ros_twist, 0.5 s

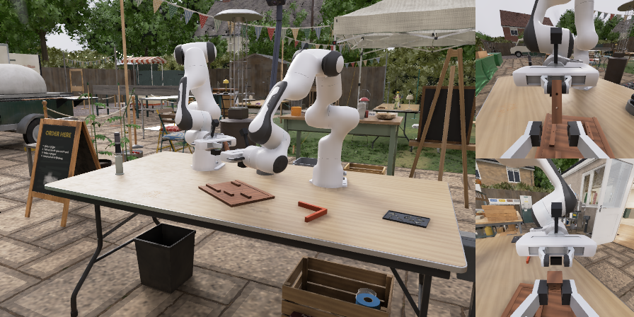R 437 -20 227, 42 91 -1, 91 -42 1, 14. L 473 47 210, -43 -90 1, -90 43 0, 30. Camera 1811 738 511, -87 -44 -21, -45 89 0

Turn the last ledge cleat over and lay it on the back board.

right_twist: {linear: {x: 0.000, y: 0.000, z: 0.000}, angular: {x: 0.00, y: 0.00, z: 0.00}}
right_gripper: {position: 0.000}
left_twist: {linear: {x: -0.028, y: -0.043, z: 0.001}, angular: {x: 0.00, y: 0.00, z: 0.00}}
left_gripper: {position: 0.030}
